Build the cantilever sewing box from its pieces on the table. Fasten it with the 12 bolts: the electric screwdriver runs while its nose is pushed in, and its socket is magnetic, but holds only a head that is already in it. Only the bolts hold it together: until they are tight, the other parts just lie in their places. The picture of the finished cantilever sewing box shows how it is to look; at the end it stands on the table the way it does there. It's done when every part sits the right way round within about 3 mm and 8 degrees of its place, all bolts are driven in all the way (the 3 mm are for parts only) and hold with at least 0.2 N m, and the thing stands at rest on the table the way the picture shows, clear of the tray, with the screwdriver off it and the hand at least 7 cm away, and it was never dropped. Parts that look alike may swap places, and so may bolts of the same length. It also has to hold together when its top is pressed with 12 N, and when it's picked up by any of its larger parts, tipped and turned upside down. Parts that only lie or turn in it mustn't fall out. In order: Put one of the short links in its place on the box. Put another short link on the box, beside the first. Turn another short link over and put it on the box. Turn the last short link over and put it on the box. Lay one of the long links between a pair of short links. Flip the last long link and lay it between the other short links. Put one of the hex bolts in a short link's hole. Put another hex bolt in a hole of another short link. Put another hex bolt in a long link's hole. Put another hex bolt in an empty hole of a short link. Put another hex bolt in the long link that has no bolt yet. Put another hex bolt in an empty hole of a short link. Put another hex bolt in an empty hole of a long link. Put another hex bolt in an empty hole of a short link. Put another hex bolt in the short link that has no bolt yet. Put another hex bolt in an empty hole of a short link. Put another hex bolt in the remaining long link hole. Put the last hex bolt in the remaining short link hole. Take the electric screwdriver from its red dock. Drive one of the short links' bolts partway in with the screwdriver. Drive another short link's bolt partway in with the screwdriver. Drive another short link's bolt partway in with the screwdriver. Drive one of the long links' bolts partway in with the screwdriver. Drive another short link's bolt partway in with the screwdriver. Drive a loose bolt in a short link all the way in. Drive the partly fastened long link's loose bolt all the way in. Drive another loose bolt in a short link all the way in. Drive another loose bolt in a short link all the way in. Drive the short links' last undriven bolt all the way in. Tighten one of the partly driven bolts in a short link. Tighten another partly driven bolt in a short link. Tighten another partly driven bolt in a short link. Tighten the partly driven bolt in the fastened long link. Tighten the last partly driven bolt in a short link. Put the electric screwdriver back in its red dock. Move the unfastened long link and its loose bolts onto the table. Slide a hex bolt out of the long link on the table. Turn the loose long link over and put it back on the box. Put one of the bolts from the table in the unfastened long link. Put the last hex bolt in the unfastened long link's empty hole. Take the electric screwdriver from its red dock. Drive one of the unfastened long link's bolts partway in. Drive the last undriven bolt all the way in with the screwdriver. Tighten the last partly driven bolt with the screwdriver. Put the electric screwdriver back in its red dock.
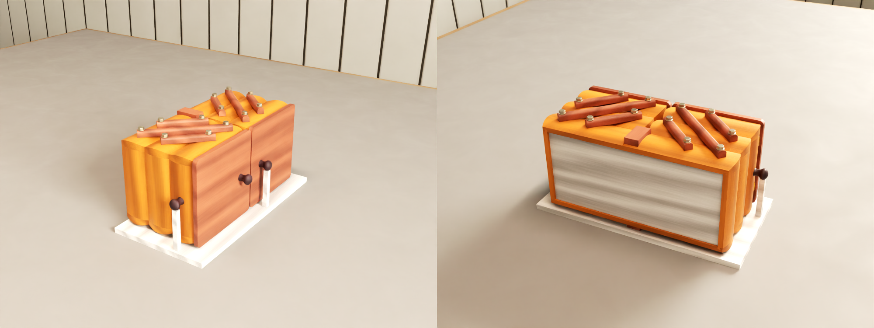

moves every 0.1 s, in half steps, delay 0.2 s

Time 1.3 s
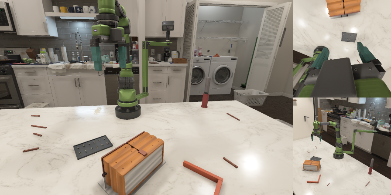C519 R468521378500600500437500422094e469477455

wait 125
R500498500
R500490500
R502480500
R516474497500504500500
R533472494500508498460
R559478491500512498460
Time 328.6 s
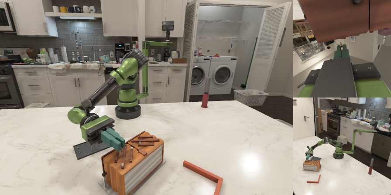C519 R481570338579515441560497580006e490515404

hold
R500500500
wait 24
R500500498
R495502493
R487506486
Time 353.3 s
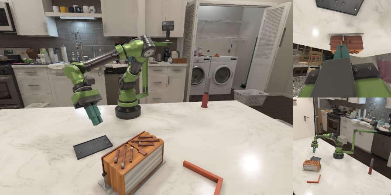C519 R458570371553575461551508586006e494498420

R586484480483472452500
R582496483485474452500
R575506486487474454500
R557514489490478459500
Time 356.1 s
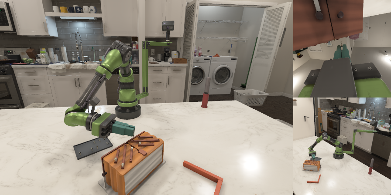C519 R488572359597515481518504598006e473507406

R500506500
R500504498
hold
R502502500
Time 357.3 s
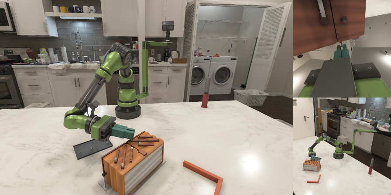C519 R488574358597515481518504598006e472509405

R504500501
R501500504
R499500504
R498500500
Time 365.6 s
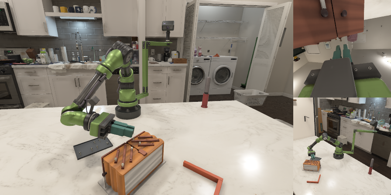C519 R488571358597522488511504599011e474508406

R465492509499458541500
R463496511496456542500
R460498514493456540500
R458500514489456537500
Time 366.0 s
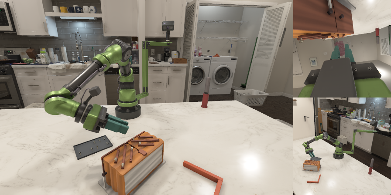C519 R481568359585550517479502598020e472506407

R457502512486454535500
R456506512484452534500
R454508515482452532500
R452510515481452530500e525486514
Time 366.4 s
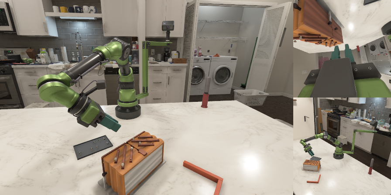C519 R472569362558573537447500585020e471504408

R450512513478452526500
R452514515478450522500
R452516515477448520500
R450520515477448517500
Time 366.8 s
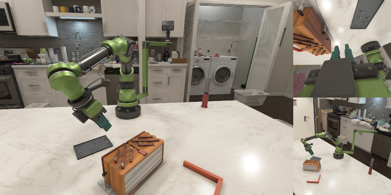C519 R461571365526588539420497560020e475501411

R448524516476448515500
R448526516477446510500
R446528516479444508500
R446532516479444506500
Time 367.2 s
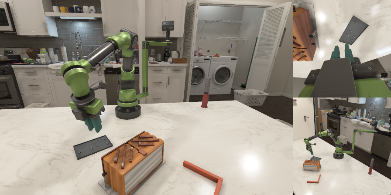C519 R449577369500596526402494520020e478493421

R448538514480444504500
R449546511482444503500
R452554513482442501500
R458560514484444499500
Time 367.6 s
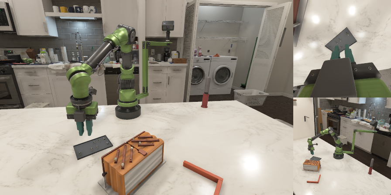C519 R439584372490599511402492484020e476489426

R467564510487450498500
R478560504490462500500
R488546502494474499500
R496532501496486499500
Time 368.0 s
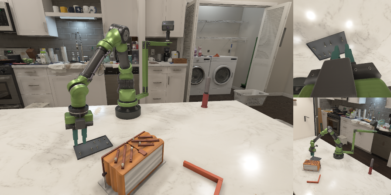C519 R430597375489599496415489448020e468488427

R500522500
R500512500
hold
R500500500
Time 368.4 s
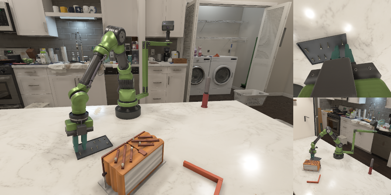C519 R430604375490599493420488441020e464490423

R500500500
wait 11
R500500500500498502492
R497502496497498505500
R495504493495498507500
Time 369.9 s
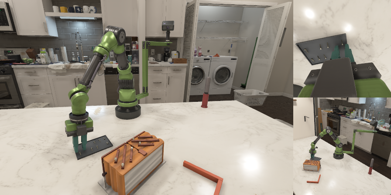C519 R429604375490599493420488441020e464490423

R495508495497500505500
R498510498
R500508500
hold
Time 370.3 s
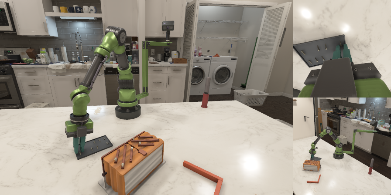C519 R428605374487599490421483441012e465490423

R502502502
R500502502500500500488
hold
hold
hold
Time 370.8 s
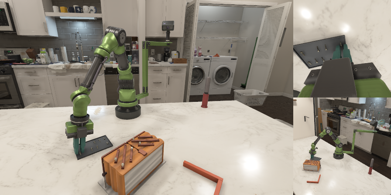C519 R429606374487599490421483441012e465491422

R498500498
hold
hold
hold
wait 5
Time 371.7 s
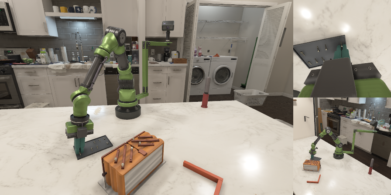C519 R429606374487599490421483441006e465491422

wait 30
R500492500
R500482500
R502464498505496503500
R508448497509490506500
R521434492516482511500
R538424485522476518500
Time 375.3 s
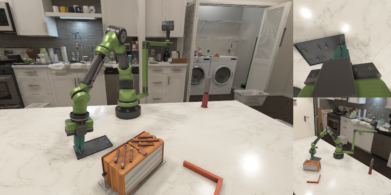C519 R429600374485599492423483438006e468488426

R555424480525472524500
R569430475525470526500
R578440473526468530500
R582446473524466532500
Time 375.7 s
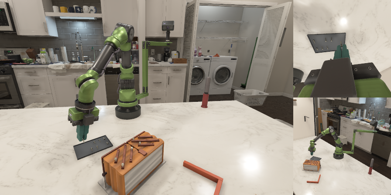C519 R439584370472596503438485423006e478486430

R584454472520466533500e566520496
R586462472518466533500
R588470471517466536500
R592474469513464538500
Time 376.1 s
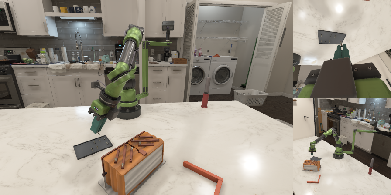C519 R456573365448585509463487408006e492490429

R593480466510462541500
R592484469508462541500
R592488469504462542500
R594490468500460543500
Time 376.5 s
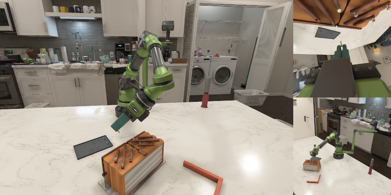C519 R477567358424566498494489401006e508499429

R588494469496460543500
R580500471494460542500
R567510475491464538500
R552516482490468532500
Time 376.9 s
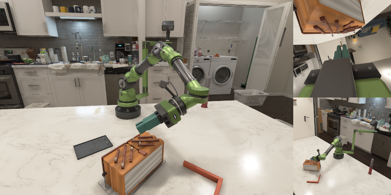C519 R494565352412542476522492403006e519508431

R531518490492476524500
R515516495494486513500
R506512497497494507500
R502510500500498502500
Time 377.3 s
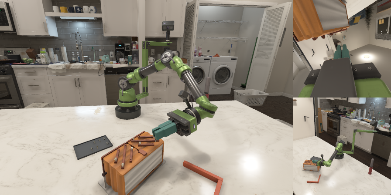C519 R506568348413518454546494411006e529517435

hold
hold
hold
hold
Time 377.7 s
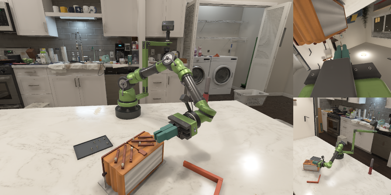C519 R506570348414515451549494413006e530519435

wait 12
R498500502
R494502509
R491504518
R490508522
R491510520
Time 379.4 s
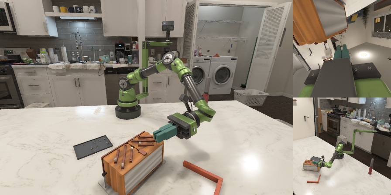C519 R505570349414515451549494413006e530518437

R494508513
R499508506
R500508502
R498506500
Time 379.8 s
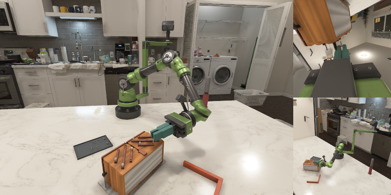C519 R504572353414515451549494413006e530517438

hold
hold
hold
R500500498
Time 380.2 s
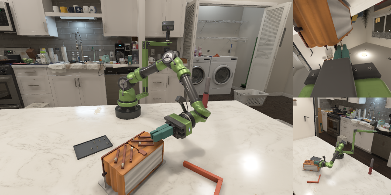C519 R504573353414515451549494413006e531517438

hold
R502500498
R504500501
R503500504
R499502504
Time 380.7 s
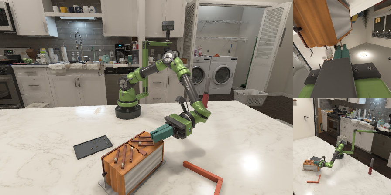C519 R504573352414515451549494413006e531517438

R496500501
R496500499
R497502496
R502502498
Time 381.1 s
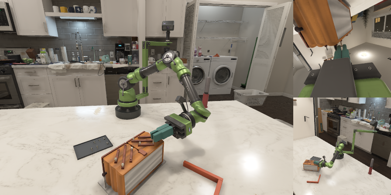C519 R504573353414515451549494413006e531517438

R504500499
R502502500
R500502502
hold
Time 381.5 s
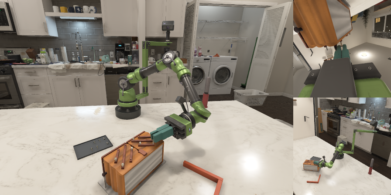C519 R504573352414515451549494413006e531518438

hold
hold
hold
hold
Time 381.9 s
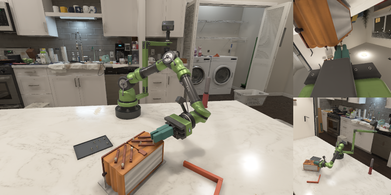C519 R504574353414515451549494413006e531518438

hold
hold
hold
R500502500
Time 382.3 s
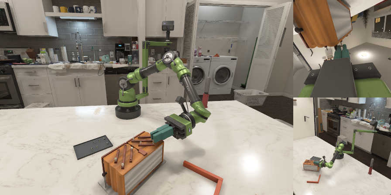C519 R504574353414515451549494413006e531517438

R500504500
R500506500
hold
R500504500
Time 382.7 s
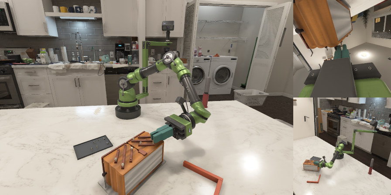C519 R504574353414515451549494413006e531518438

R500504502
hold
hold
R498500500
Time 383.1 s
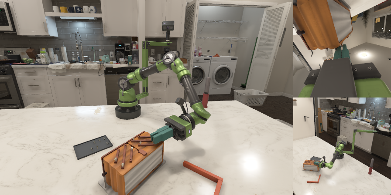C519 R504575353414515451549494413006e531518438

R498500498
R500500498
R502500498
R502500500
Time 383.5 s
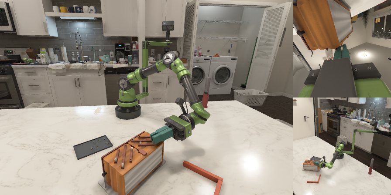C519 R504575353414515451549494413006e531518438

R502500502
R500500502
R498500502
hold
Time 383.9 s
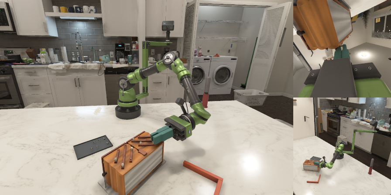C519 R504575353414515451549495413006e531518438

R500500498
R502502498
hold
hold
